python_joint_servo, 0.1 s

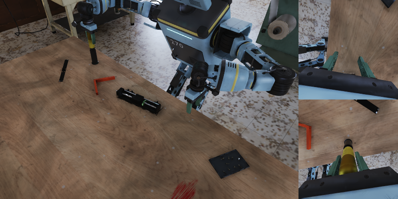R joints 144 89 -105 107 -87 98 19, 408 -516 169, 0 0 -100, 0 -100 0, 42. L joints 122 67 -91 130 90 -90 -28, 398 289 121, 0 1 -100, 100 0 0, 61. Torso joints 357. Base. Camera 1092 660 879, -53 -50 -68, -70 72 1
right.servo_j([2.513, 1.547, -1.841, 1.867, -1.521, 1.705, 0.324])
right.gripper.move(0.042)
left.servo_j([2.127, 1.173, -1.593, 2.264, 1.574, -1.565, -0.481])
left.gripper.move(0.061)
torso.move(0.357)
base.move(0.000, 0.000, 0.000)

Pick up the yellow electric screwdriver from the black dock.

right.gripper.move(0.002)
